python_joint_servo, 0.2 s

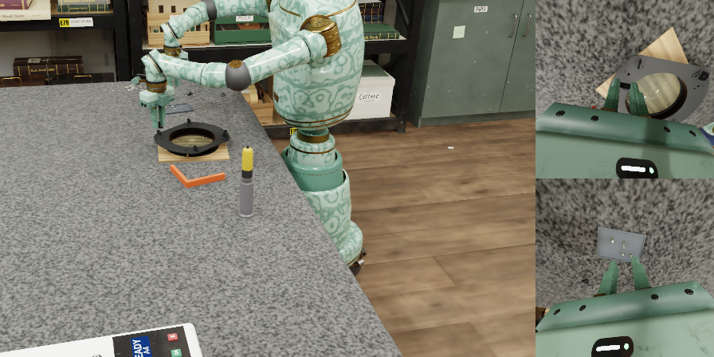R joints 84 43 -84 101 111 -106 -30, 503 -212 106, 1 -1 -100, 86 52 1, 24. L joints 83 18 -76 63 108 -110 20, 603 130 98, -1 -1 -100, -85 -52 1, 18. Torso joints 279. Base. Camera 816 2150 975, -25 -84 -47, -96 27 4
right.servo_j([1.467, 0.759, -1.461, 1.764, 1.929, -1.857, -0.527])
right.gripper.move(0.024)
left.servo_j([1.444, 0.311, -1.320, 1.105, 1.883, -1.919, 0.357])
left.gripper.move(0.018)
torso.move(0.279)
base.move(0.000, 0.000, 0.000)

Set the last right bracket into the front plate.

left.servo_j([1.408, 0.289, -1.322, 1.071, 1.823, -1.862, 0.339])
left.gripper.move(0.000)
